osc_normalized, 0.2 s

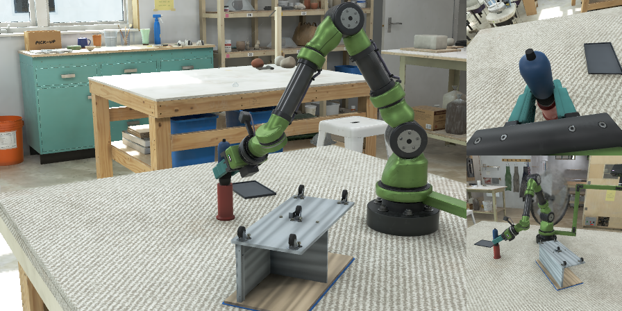R 341 -267 123, 10 -84 -53, -99 -12 0, 33. Camera 1087 1149 540, -46 -85 -23, -88 48 -2

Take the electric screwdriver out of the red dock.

[0.001, -0.001, 0.012, 0.000, 0.000, 0.000, 1.00]
